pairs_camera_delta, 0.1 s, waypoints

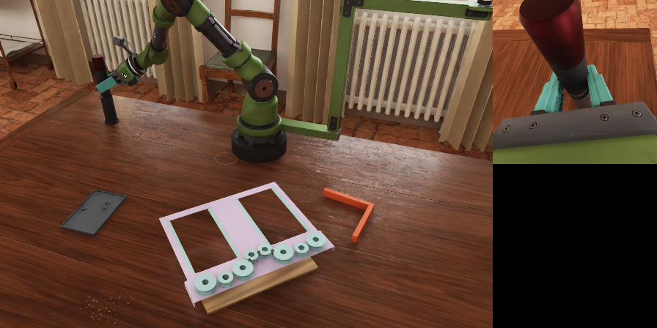R -462 -258 1368, -85 38 35, 7 -58 81, 38. Camera 1478, -1 -81 -58

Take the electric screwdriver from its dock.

position x=+0 y=-48 z=-33 rotation rx=+0.4 ry=+0.2 rz=-0.8 grip=-10
